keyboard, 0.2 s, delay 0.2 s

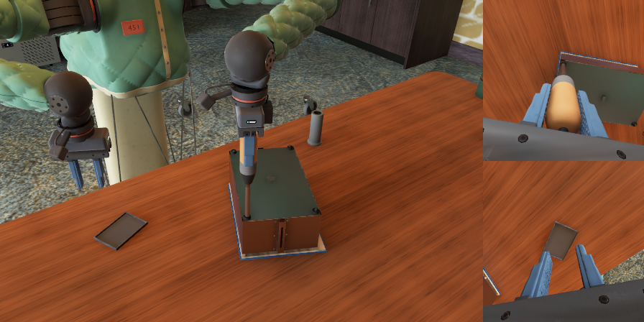R -327 581 767, 0 100 1, -99 1 -10, 34. L 14 498 751, -1 100 0, -8 0 100, 35. Camera 791, 0 57 82, 100 0 0

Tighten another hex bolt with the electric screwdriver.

L> a1 w1 x10
